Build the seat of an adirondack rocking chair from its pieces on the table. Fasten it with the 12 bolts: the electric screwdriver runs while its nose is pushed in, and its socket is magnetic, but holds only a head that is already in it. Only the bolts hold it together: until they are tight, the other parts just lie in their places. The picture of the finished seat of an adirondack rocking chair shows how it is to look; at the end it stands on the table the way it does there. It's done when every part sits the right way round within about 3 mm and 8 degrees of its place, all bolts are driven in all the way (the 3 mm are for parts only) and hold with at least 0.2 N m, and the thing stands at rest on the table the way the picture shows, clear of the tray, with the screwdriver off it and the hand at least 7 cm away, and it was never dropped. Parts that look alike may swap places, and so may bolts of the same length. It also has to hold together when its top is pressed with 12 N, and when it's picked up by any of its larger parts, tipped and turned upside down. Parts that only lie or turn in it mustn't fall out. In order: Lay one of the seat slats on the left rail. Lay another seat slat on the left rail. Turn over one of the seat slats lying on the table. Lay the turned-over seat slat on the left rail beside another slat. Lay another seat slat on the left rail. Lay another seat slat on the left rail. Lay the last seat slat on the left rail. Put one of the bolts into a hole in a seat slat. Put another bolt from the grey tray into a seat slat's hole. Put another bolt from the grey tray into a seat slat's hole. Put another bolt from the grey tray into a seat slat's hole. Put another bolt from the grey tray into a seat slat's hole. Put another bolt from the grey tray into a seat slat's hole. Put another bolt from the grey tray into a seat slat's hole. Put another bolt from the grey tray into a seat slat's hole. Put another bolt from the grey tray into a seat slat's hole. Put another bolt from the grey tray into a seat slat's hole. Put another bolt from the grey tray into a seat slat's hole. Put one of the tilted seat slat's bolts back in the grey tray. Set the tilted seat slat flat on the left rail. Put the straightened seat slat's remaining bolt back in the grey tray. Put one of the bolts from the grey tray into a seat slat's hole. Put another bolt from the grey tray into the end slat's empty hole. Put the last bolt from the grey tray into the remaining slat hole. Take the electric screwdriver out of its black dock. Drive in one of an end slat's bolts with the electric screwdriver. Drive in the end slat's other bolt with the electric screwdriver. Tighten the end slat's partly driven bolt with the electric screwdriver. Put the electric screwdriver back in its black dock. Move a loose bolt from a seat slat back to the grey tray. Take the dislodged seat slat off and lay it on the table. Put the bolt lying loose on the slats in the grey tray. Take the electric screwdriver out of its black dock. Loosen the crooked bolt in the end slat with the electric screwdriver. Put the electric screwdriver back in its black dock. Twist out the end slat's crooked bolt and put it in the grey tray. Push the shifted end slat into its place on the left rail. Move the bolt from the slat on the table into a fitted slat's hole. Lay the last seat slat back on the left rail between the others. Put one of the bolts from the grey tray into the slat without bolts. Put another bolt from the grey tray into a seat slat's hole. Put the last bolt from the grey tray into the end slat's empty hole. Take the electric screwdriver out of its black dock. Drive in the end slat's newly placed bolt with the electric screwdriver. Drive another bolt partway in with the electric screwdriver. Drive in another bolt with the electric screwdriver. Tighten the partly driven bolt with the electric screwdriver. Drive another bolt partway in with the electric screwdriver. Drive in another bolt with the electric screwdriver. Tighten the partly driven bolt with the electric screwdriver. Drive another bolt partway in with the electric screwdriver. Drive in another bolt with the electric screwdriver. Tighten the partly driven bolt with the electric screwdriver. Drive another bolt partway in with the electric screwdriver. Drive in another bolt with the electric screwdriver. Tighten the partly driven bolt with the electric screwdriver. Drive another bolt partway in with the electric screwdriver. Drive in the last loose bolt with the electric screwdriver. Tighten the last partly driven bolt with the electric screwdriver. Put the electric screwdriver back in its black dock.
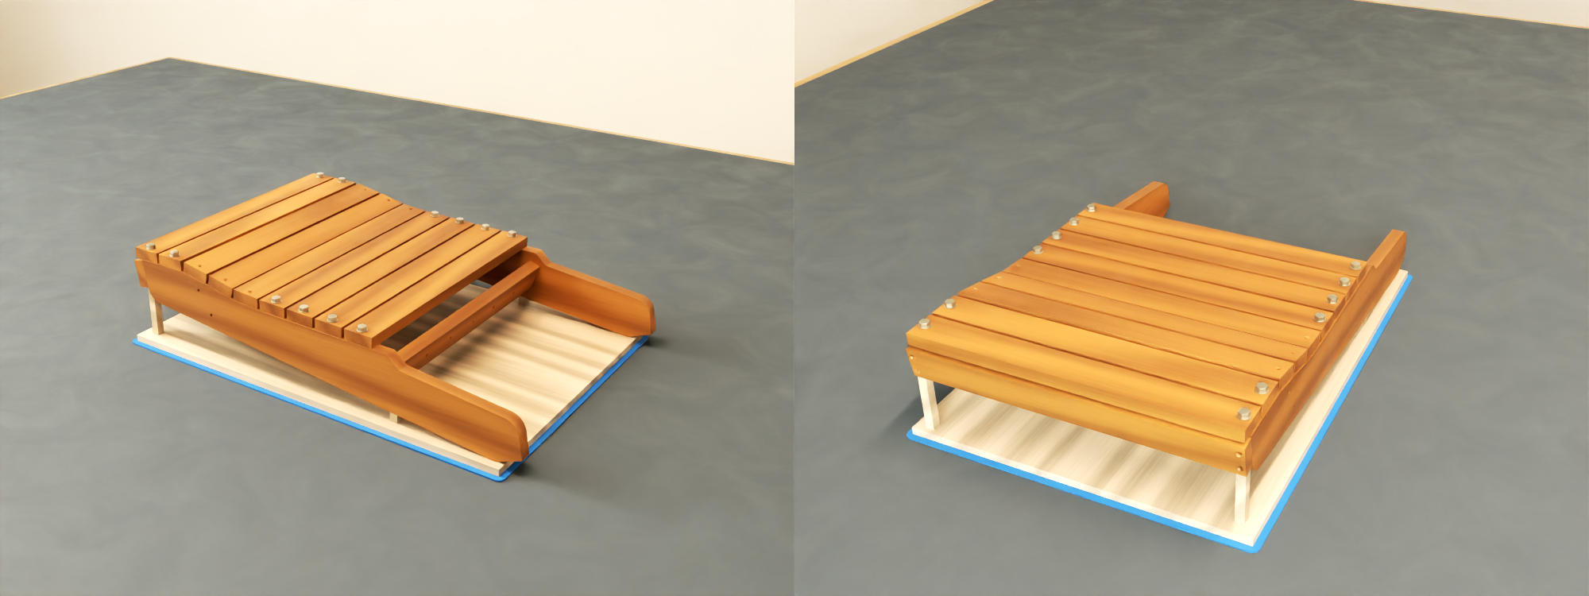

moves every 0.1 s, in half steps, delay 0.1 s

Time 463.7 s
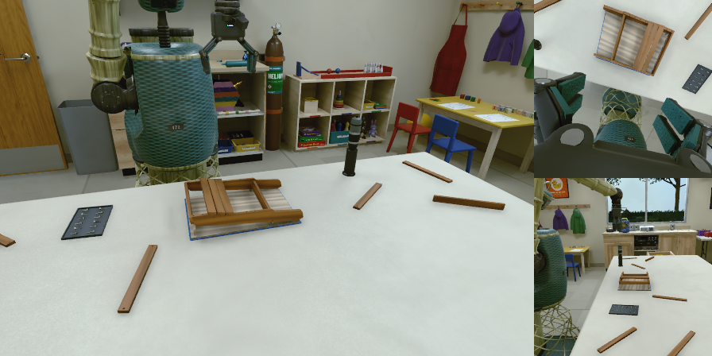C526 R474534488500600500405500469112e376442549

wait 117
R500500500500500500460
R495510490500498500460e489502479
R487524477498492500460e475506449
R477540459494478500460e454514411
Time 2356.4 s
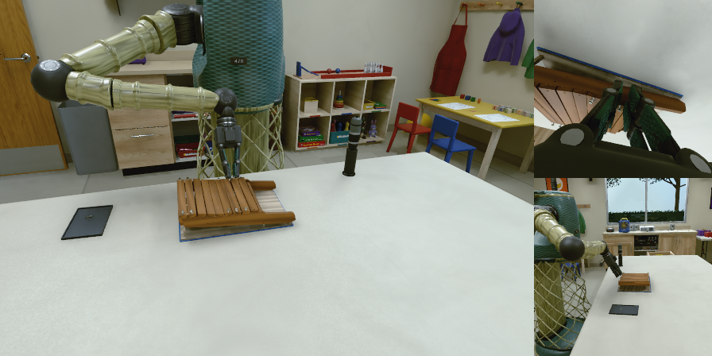C526 R473611489513587452596502529013e349543493

hold
hold
hold
hold
hold
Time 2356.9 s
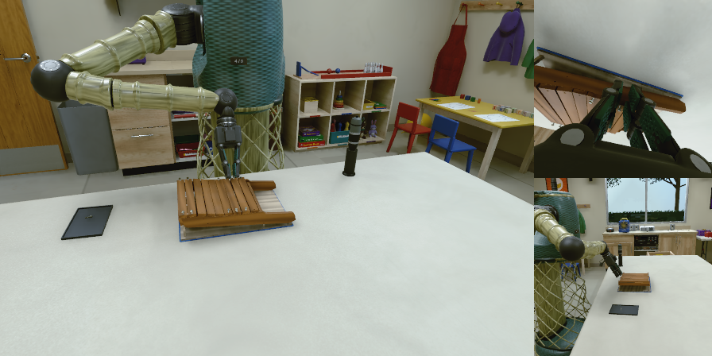C526 R473611489513587452596502529013e349543493

hold
hold
hold
hold
hold
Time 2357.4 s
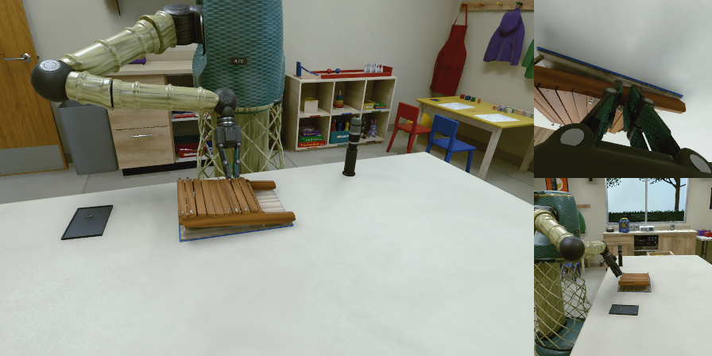C526 R473611489513587452596502529013e349543493

hold
hold
hold
hold
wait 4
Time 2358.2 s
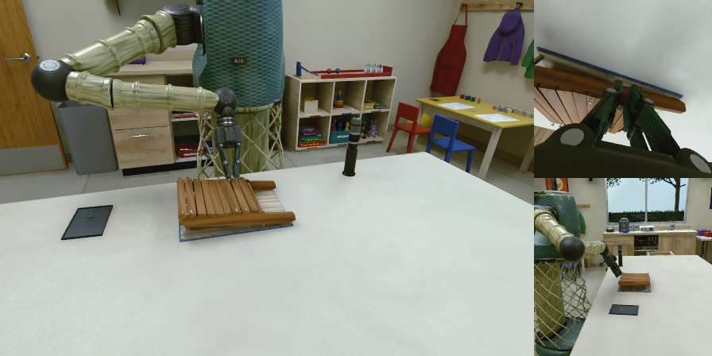C526 R473611489513587452596502529013e349543493

hold
hold
hold
hold
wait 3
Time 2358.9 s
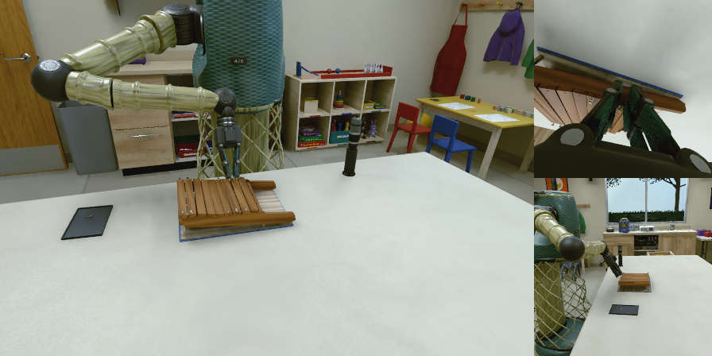C526 R473611489513587452596502529013e349543493

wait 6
R500486500
R500468500
R492448497500498502500
R475432490500494506500
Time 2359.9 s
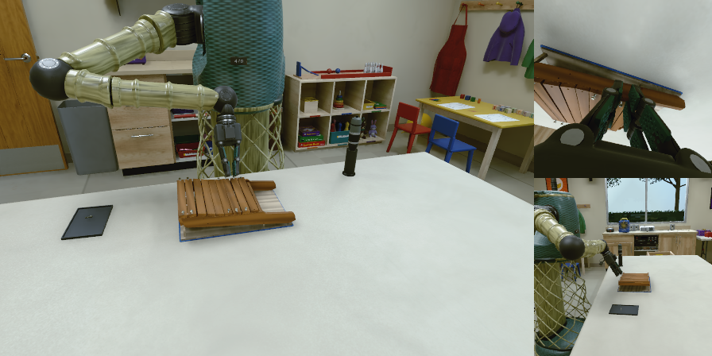C526 R473608489513586451596502529013e349541493

R448444475503486516500e453436515
R422472465506474528503
R405494458508468534500
R403506456510464537500e440440536
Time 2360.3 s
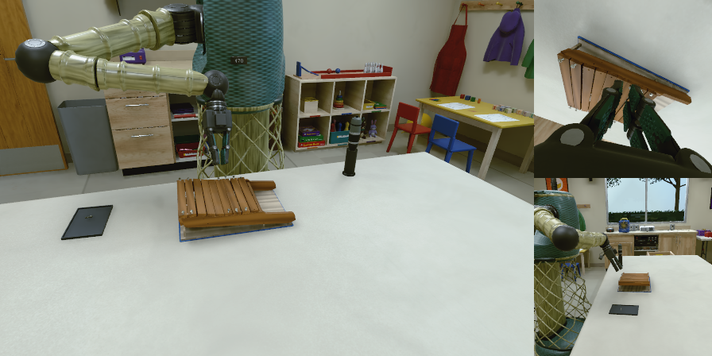C526 R462597484508589454591512539014e340527496

R403510456512462537495
R403510456514462537500
R403508456516462535500e460456533
R403510456516462535500
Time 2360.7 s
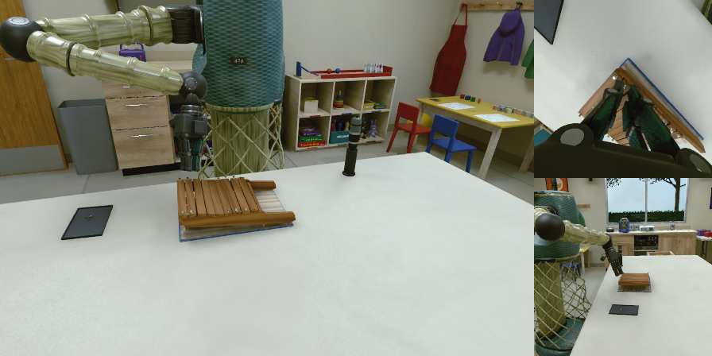C526 R444599476497592461574528561011e328515504

R403512456518462533500
R403510456520462533500
R401512458522460531500e478476525
R401510456524460531500
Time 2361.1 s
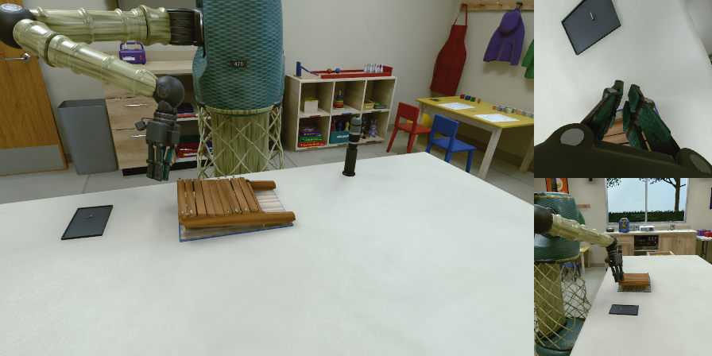C526 R423601466484594470545534583012e321507511

R401510456524460529500
R403512458526462528500e489488515
R403508456528462526500
R403510458530462526500
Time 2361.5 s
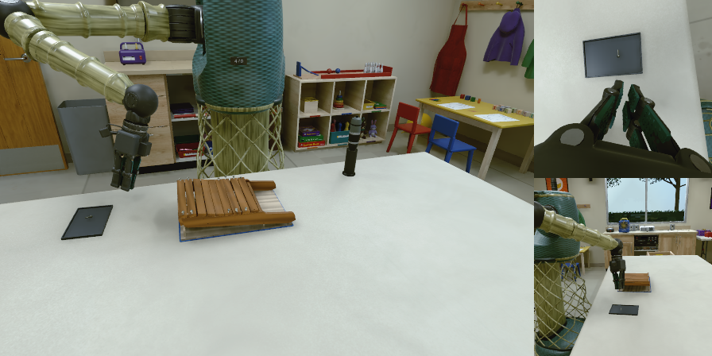C526 R398604456469593482508522597012e317503515

R409516460525466522500
R418532463523472517500
R440540474515482511500
R469544486506492506500e505520492
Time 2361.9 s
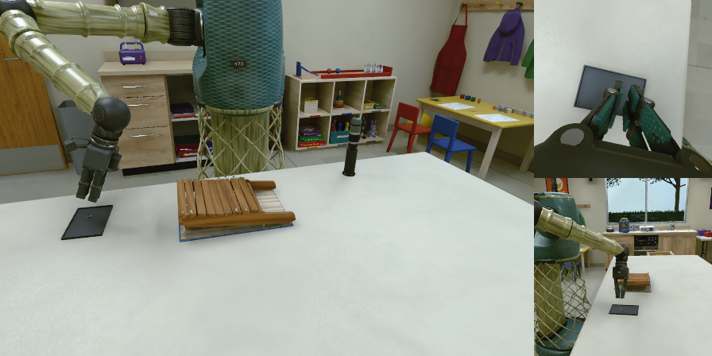C526 R380608448460591490483503599012e316501516

R492532497
R502514500
hold
hold
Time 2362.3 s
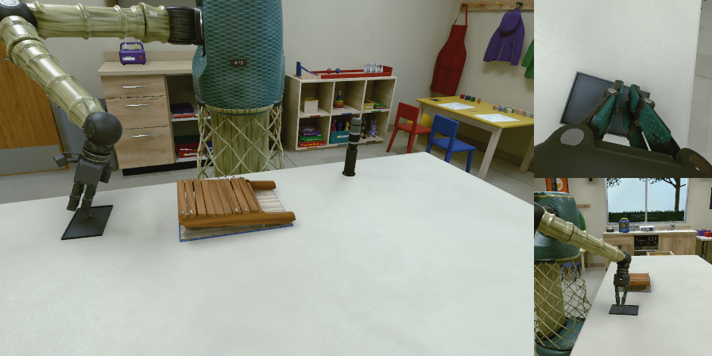C526 R374615445457590493478497597012e317504515

R500500502
hold
hold
hold
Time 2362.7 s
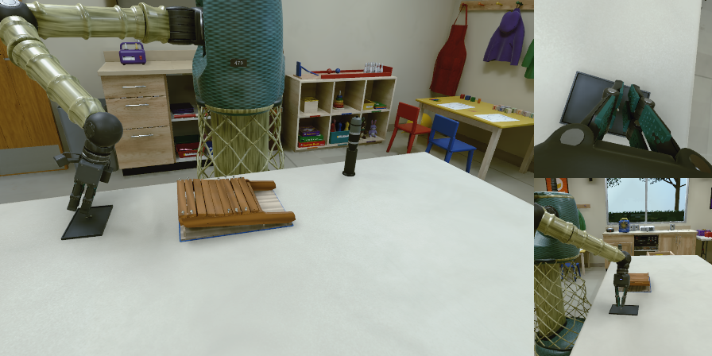C526 R374615446457590492478498597012e317504515

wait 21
R502500500498500504500
R506500502497498516500
R510504503494498526500
R510506503492500531500
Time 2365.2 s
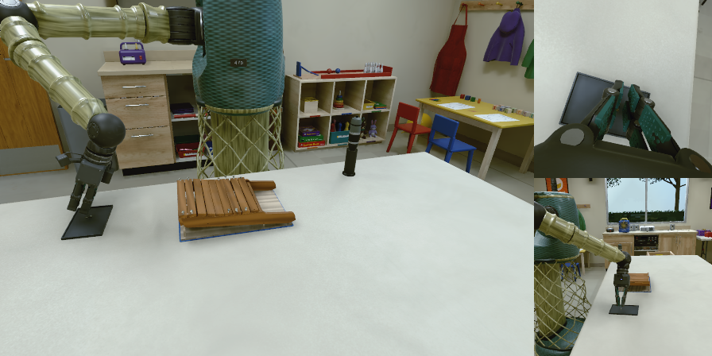C526 R374616446453588491477498597012e319504513

R510506501492500533500
R510508501494500532500
R510508501494498530500
R508508502494498528500e548516459
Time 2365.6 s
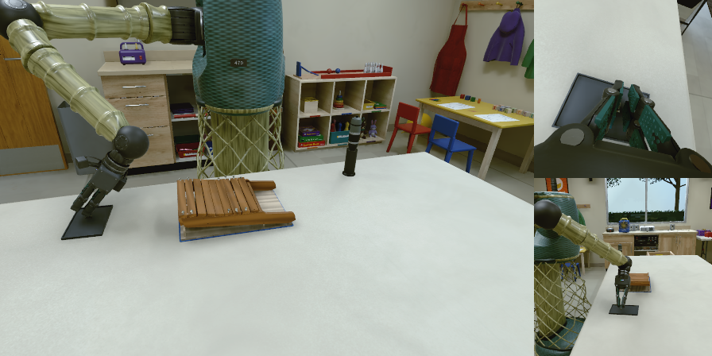C526 R376617446434574486477498597012e329505502

R508506502494500524500
R504508502
R502508502
R500504502
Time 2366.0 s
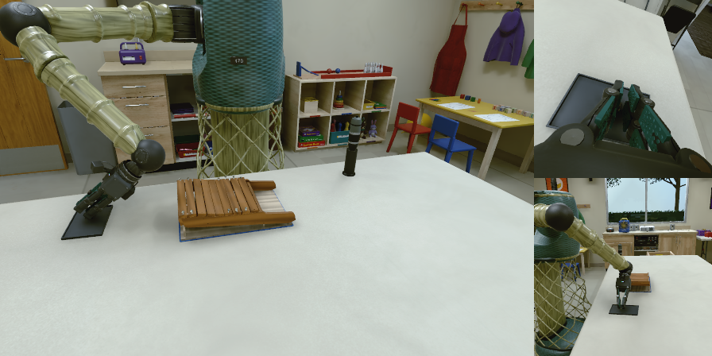C526 R378619446423562483477498597012e337508495

R500502502
R500502500
R500502500500500500488
hold
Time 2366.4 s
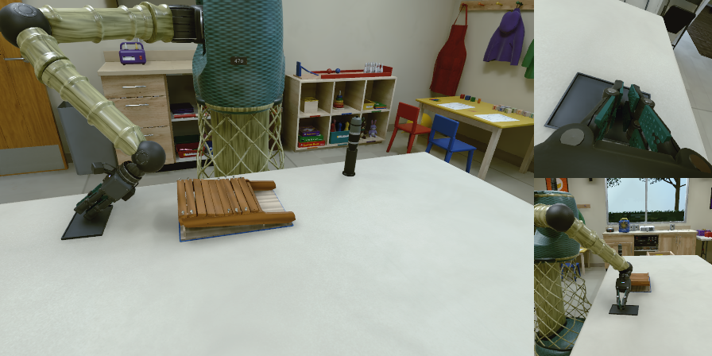C526 R377620446423562483477498597011e337508495

hold
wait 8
R500498502
R500480502
R502456500502500500500
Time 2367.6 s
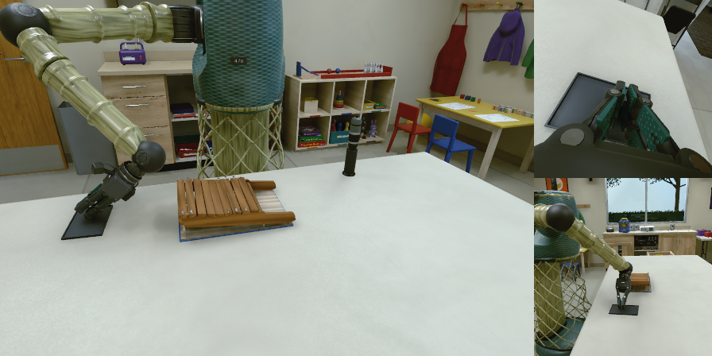C526 R378620446423562483477498597006e337508495

R508430500508498500500
R520416499518494499500e489452511
R544414493532488494500
R566428490544482491500
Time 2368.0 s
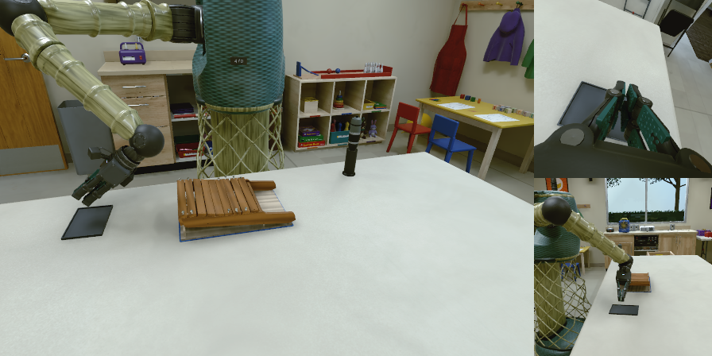C526 R379606446424563485474492596006e335500497

R587450487549478487500
R601476486549478485500e558490460
R609492483549476485500
R607500481547474481500
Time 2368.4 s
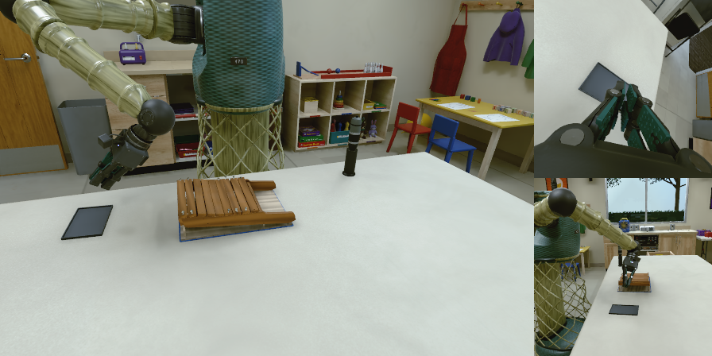C526 R397595443432573497459464584006e343493492

R607500483547472479500e562514462
R609498483545470477500
R609500483543470475500
R607502483540470473500e560526470
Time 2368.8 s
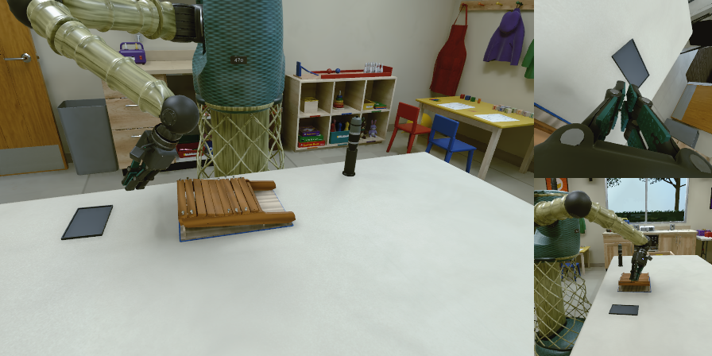C526 R417595440440580510440448561006e358495483

R607500483538470472500
R607502485538468470500
R607500485536468470500
R607502485534468468500
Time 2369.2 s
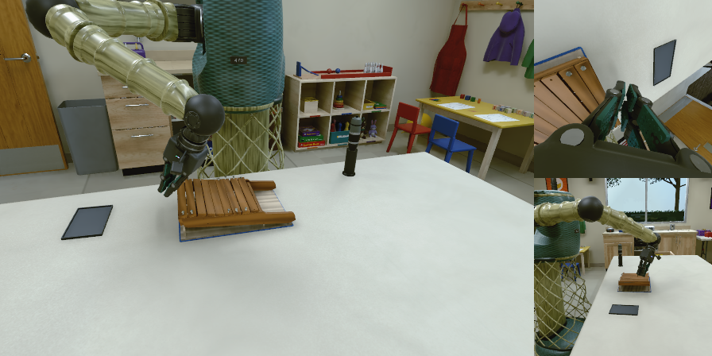C526 R443595436455586524417449524006e372500477

R609502483532468466500e563542480
R607502483530468464500
R609500483528468462500
R609498483526468462500
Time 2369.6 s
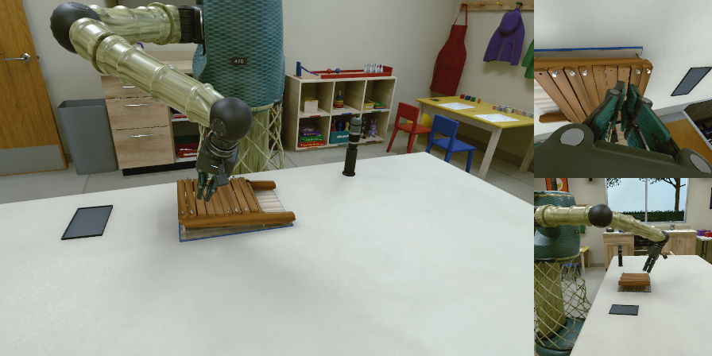C526 R466595432469588537405470492006e387509472

R607504485524468462500
R599514486520472465500
R579538487512482473500
R556554491505490484500
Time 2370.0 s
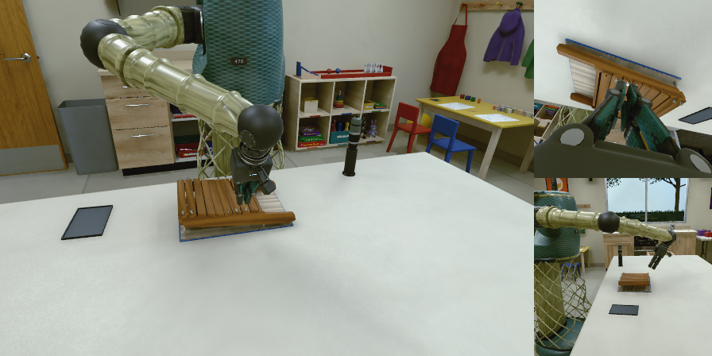C526 R489596429483586547406500467006e404517470

R530554496
R508542500
R500524500
hold
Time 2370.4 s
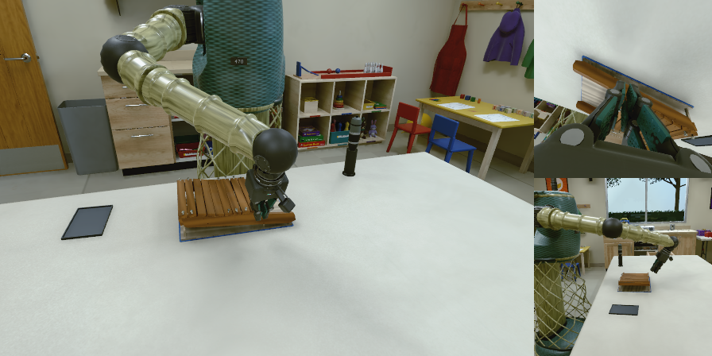C526 R497606428487586549408507463006e412525470

R500500500500500500500
hold
hold
hold
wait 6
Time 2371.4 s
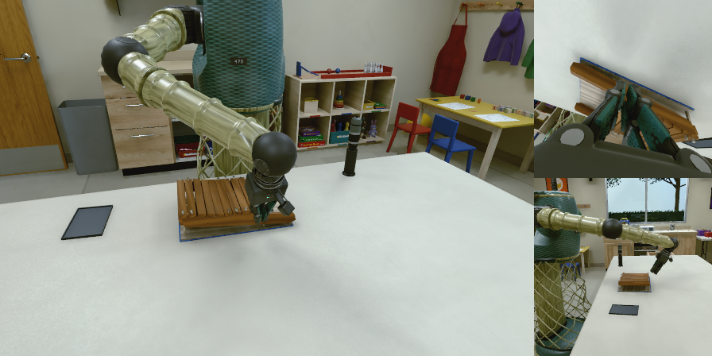C526 R496607428487586549407507463006e412526470

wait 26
R500500502
R498502508
R497502512
R497502514
R499502514
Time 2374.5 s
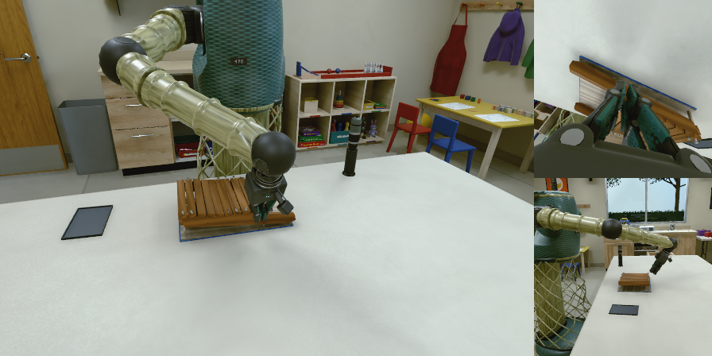C526 R496608429487586549408507463006e410526470

R499502512
R498502508
hold
R498500502
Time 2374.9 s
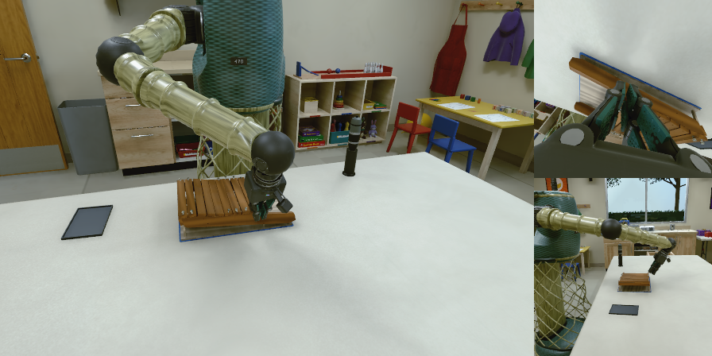C526 R496608432487586549408507463006e409526470

R500500502
hold
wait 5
R500502500
hold
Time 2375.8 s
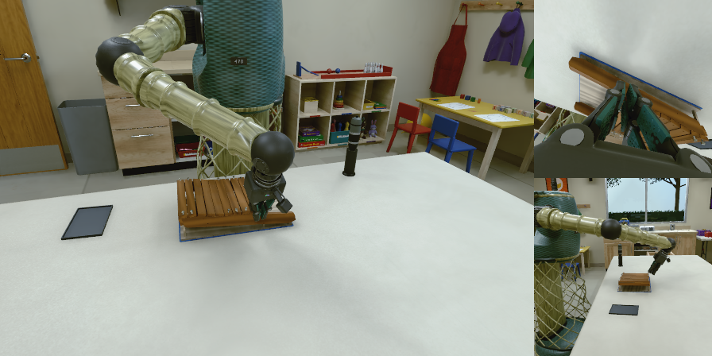C526 R496608432487586549407507463006e408526470

R500502500
R500504500
hold
R500500500
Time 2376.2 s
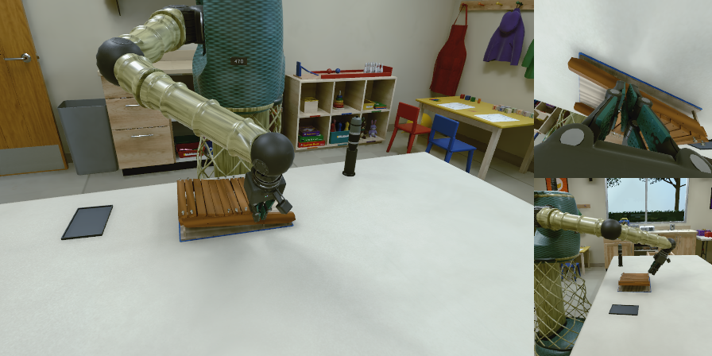C526 R496609432487586549407507463006e409526470

hold
hold
R500500502
hold
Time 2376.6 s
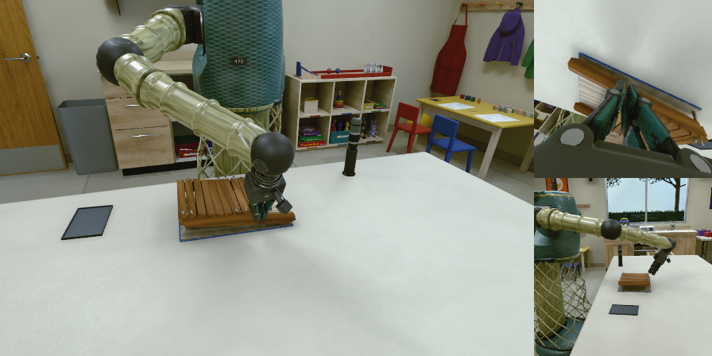C526 R496609432487586549407507463006e409526470

hold
hold
hold
hold
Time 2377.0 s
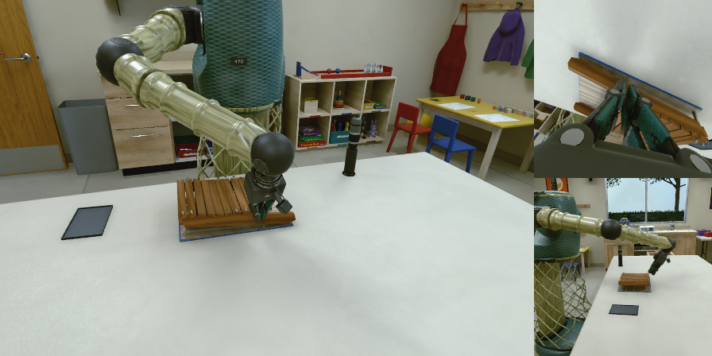C526 R496609432487586549407507463006e408526470

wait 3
R500500502
hold
R498500502
R498500500
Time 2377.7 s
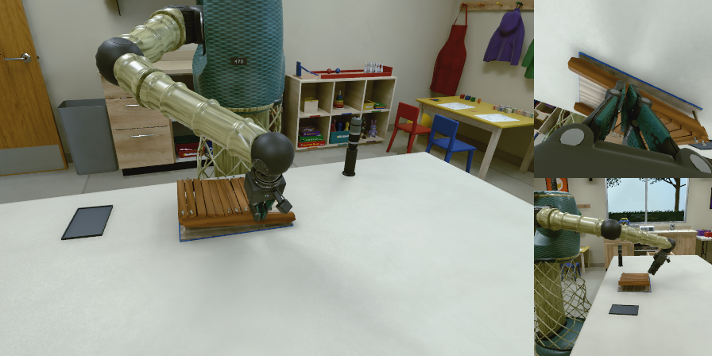C526 R496609432487586549407507463006e408526470

hold
hold
R502500498
hold
R502500500
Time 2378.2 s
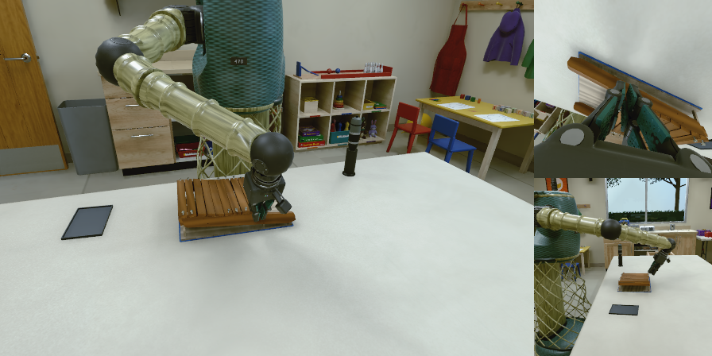C526 R495609432487586549407507463006e408526470

R502500502
R502502502
hold
hold
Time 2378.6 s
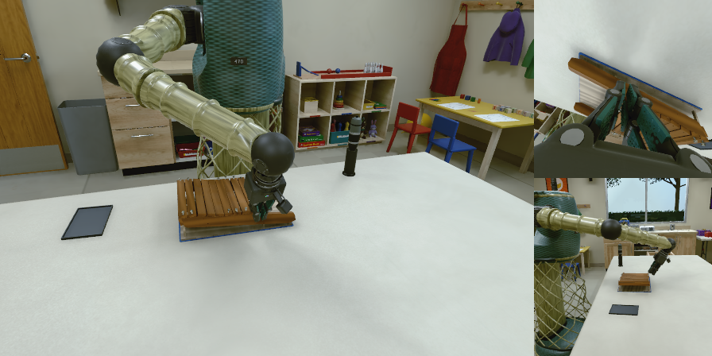C526 R496609432487586549407507463006e409526470

R498500500
hold
R498502500
hold
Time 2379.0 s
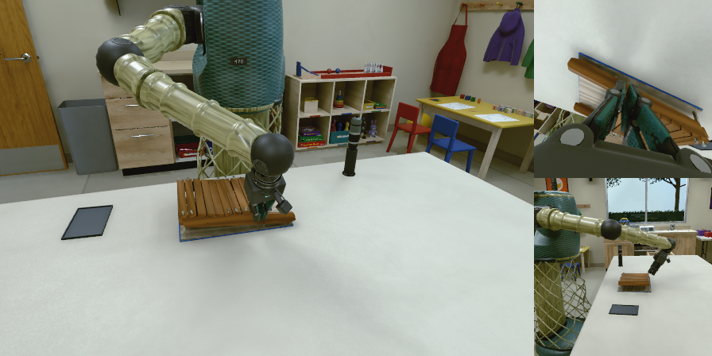C526 R496609432487586549407507463006e408526470

R500504500
R500504500
R500504500
R500504500
